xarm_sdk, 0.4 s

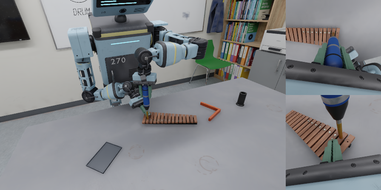R 366 38 45, 76 28 -59, 34 -94 0, 2. L 399 24 195, -1 0 -100, -57 -82 0, 34. Base. Camera 1058 -186 585, -84 25 -49, 32 95 -7
right.set_servo_cartesian([366.0, 38.4, 45.5, -180.0, -53.9, 20.0])
right.set_gripper_position(14)
left.set_servo_cartesian([399.0, 24.4, 194.7, -179.9, 0.4, -34.6])
left.set_gripper_position(260)
base.move(0.0, 0.0, 0.0)

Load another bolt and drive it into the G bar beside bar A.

right.set_servo_cartesian([367.3, 39.0, 39.2, -180.1, -53.9, 20.1])
right.set_gripper_position(0)
left.set_servo_cartesian([399.0, 24.3, 194.7, -180.1, 0.3, -34.7])
left.set_gripper_position(153)
base.move(-0.1, 0.0, 0.0)
